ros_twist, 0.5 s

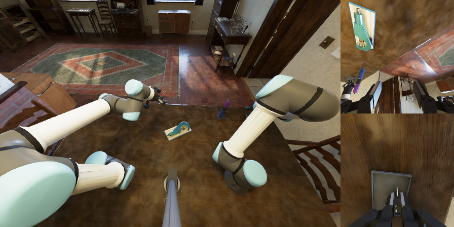R 577 -708 34, -2 -17 -99, 99 -11 0, 10. L 471 104 299, 53 -36 -77, 65 75 9, 65. Camera -85 5 857, 61 4 -79, 6 -100 0

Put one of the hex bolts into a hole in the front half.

right_twist: {linear: {x: 0.000, y: 0.000, z: -0.008}, angular: {x: 0.00, y: 0.00, z: 0.00}}
right_gripper: {position: 0.010}
left_twist: {linear: {x: 0.000, y: 0.000, z: 0.000}, angular: {x: 0.00, y: 0.00, z: 0.00}}
left_gripper: {position: 0.065}
